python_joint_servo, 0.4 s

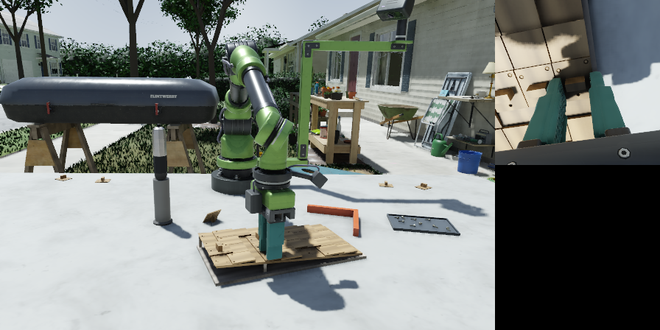R joints -1 49 10 72 -28 70 64, 529 65 45, 0 0 -100, 95 32 0, 26. Camera 1157 4 359, -97 2 -24, 2 100 1
arm.servo_j([-0.021, 0.861, 0.171, 1.256, -0.486, 1.217, 1.123])
arm.gripper.move(0.026)

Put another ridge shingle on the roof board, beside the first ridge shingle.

arm.servo_j([-0.021, 0.851, 0.172, 1.256, -0.488, 1.229, 1.115])
